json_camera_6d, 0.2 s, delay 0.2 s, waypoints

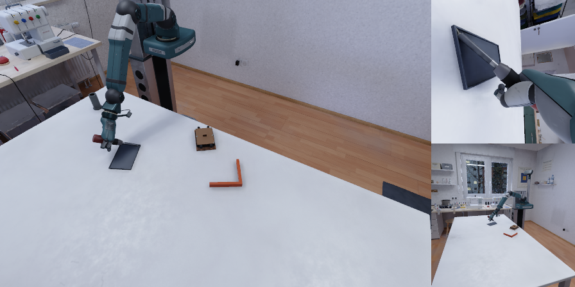R -499 23 1018, -53 73 44, 32 65 -69, 0, tips 35 65 102, 21 40 65, 5 40 64. Base. Camera 780, 2 -70 -71
{"arm": {"position": [-0.499, 0.023, 1.018], "rotation": [0.784, 0.223, 0.579, 0.324, 0.648, -0.689], "gripper": 0.000, "thumb": [0.035, 0.065, 0.102], "index": [0.021, 0.040, 0.065], "middle": [0.005, 0.040, 0.064]}, "base": [0.000, 0.000, 0.000]}

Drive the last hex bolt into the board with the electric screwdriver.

{"arm": {"position": [-0.501, 0.023, 1.019], "rotation": [0.781, 0.238, 0.578, 0.315, 0.649, -0.693], "gripper": 0.000, "thumb": [0.034, 0.066, 0.102], "index": [0.021, 0.049, 0.058], "middle": [0.006, 0.046, 0.059]}, "base": [0.001, 0.000, 0.000]}
